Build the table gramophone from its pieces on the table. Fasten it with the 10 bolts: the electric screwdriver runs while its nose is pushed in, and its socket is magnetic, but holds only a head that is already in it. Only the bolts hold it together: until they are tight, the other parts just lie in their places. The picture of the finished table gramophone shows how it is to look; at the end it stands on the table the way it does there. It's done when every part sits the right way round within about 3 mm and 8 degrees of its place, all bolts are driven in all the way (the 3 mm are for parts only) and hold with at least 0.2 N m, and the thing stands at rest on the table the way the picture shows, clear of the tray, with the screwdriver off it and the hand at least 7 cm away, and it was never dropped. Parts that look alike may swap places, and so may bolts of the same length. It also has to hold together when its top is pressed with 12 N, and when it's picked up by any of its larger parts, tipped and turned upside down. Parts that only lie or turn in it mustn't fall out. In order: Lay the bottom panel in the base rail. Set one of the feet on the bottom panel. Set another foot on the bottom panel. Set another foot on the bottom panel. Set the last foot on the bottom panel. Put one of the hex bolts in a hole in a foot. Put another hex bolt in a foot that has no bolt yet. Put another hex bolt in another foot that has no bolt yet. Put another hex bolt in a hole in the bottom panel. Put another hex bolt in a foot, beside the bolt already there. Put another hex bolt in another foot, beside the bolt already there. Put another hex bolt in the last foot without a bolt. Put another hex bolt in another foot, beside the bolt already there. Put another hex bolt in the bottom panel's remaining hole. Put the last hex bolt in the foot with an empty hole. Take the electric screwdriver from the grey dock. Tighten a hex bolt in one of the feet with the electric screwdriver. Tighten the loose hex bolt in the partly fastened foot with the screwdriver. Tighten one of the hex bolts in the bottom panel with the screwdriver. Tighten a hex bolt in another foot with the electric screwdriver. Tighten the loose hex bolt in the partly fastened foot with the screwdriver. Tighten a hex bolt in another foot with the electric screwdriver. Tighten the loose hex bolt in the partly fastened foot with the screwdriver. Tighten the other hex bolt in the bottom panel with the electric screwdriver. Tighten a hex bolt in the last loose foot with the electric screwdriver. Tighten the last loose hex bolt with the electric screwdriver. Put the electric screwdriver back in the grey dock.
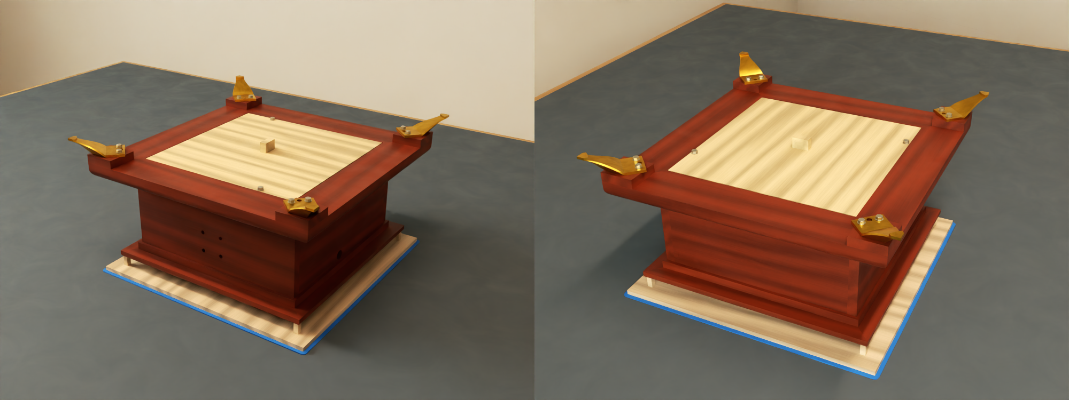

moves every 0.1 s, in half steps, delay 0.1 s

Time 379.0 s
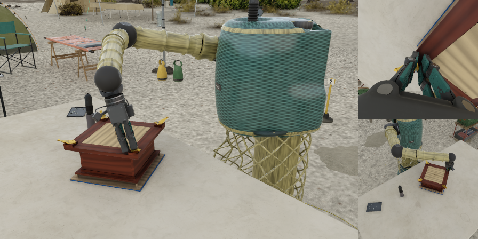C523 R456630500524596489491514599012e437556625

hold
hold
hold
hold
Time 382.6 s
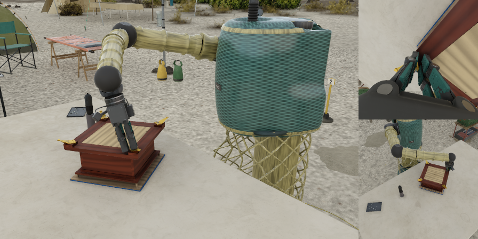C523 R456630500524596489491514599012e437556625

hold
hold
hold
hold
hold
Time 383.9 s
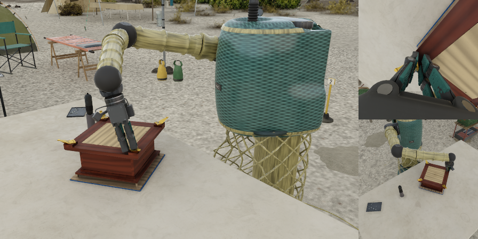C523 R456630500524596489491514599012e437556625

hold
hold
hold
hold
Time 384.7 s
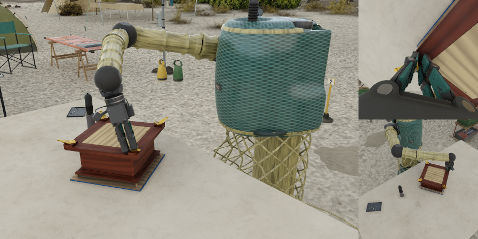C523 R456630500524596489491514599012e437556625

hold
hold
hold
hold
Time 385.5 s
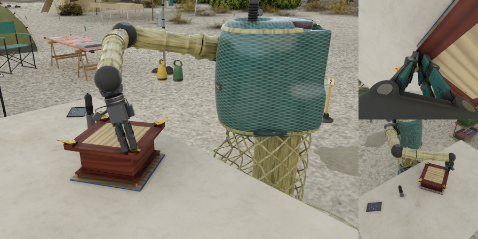C523 R456630500524596489491514599012e437556625

hold
hold
hold
hold
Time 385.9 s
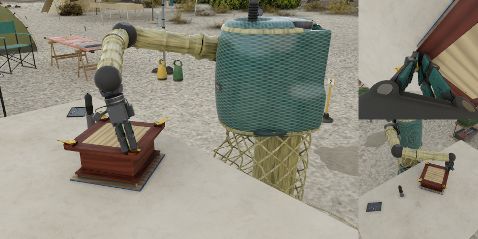C523 R456630500524596489491514599012e437556625

hold
hold
hold
hold
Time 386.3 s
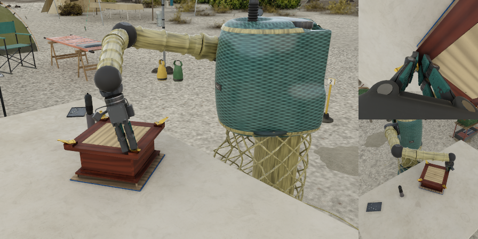C523 R456630500524596489491514599012e437556625

hold
hold
hold
hold
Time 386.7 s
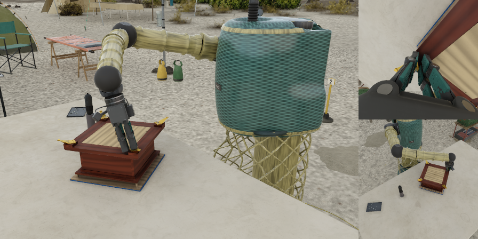C523 R456630500524596489491514599012e437556625

hold
hold
hold
hold
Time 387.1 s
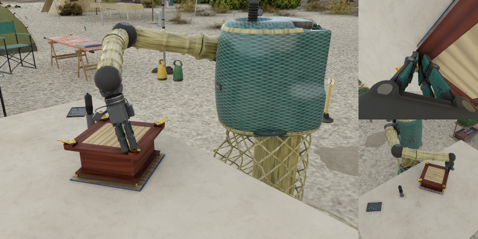C523 R456630500524596489491514599012e437556625

hold
hold
hold
hold
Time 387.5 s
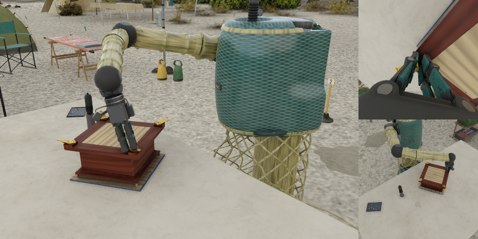C523 R456630500524596489491514599012e437556625

hold
hold
hold
hold
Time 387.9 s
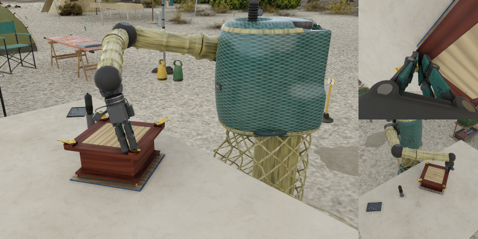C523 R456630500524596489491514599012e437556625

hold
hold
R502498500
R500488500
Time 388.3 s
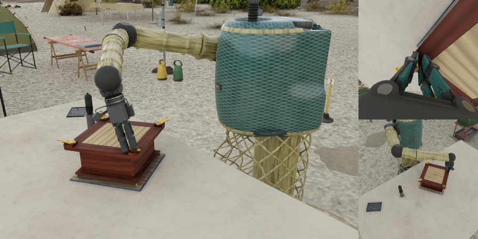C523 R456630500524596489491514599012e437556625

R500474500e500492502
R496460508
R489450519502498502500
R478450537502496506500e496470534
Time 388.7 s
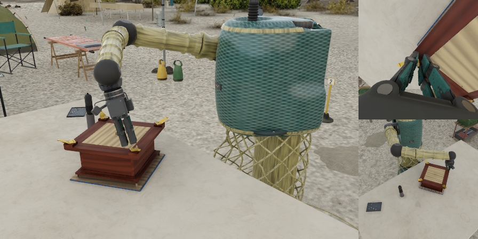C523 R455624501524597489491514599012e437554626

R469458552500494508500
R458472568500492508500e487476565
R454478578499492510500e486476573
R452486584501492512500
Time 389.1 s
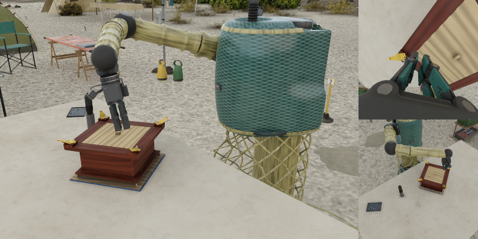C523 R448616514518598490485513598012e436547637

R449492587501492512500e488482583
R449494587501490512500
R447494587499490512500e491490586
R447492585499492512500
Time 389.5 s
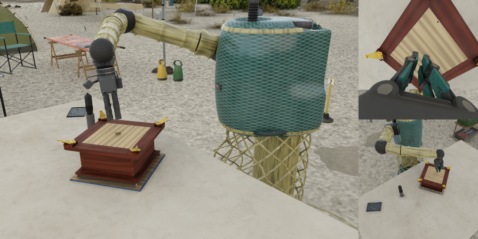C523 R437614533509599491478511597012e433543655

R447492585499492512500e498494584
R449490585499492512500
R449492587499490510500e503498586
R449490587499490512500e505500588
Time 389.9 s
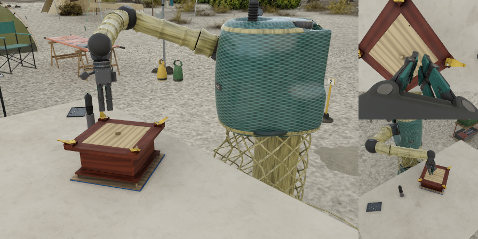C523 R426612552501599489471510595012e433541674

R449490587499492512500
R449490587499492512500e511500587
R449492585499490512500
R447496585497490512500e516510585
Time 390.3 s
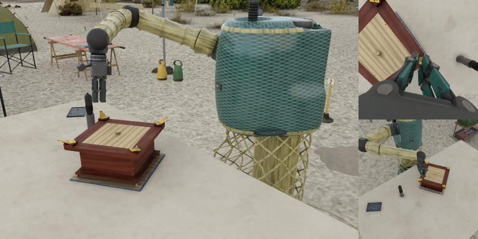C523 R415610571493599488463509593012e435541694

R446496583497492512500
R448494583497492512500e522514583
R449490585497490512500
R449492585497490512500e528520584
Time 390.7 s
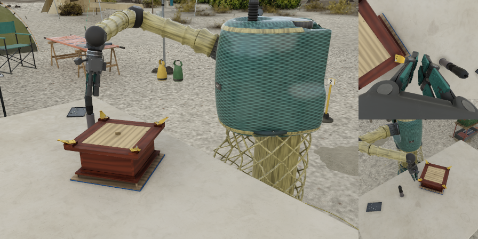C523 R404610590485598485456507590012e440544712

R449494585497492512500
R447500585497492510500e530524578
R447496589495490510500
R447498591495490512500e536528578
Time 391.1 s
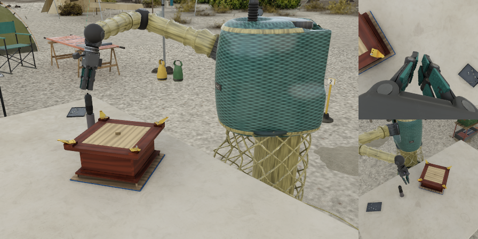C523 R393609609479596481450506586012e447548730

R447498589495492512500
R449502585495492512500
R450504583495490512500e539532564
R452516584495490512500
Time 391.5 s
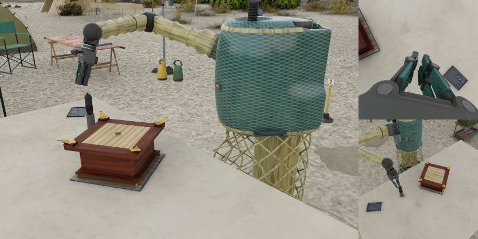C523 R382609628472593476443504582012e455553746

R454532582495492510500
R458546576495492510500
R460556570495492510500e530544544
R460564568496494508500
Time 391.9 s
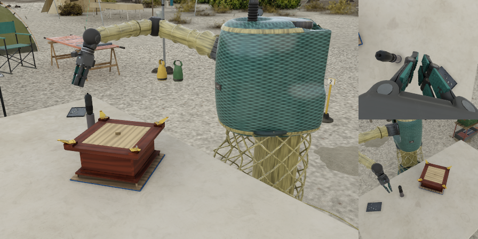C523 R372616646467590470437503578012e463561757

R460568568496494508500
R460570566495492510500
R462572566493492510500
R462572566494494508500e521538523
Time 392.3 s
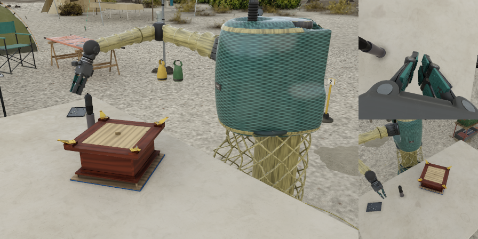C523 R364632661464587465433502574012e469569764

R465572564496494508500
R465570564496494508500
R465564558496494508500
R469560548496494506500
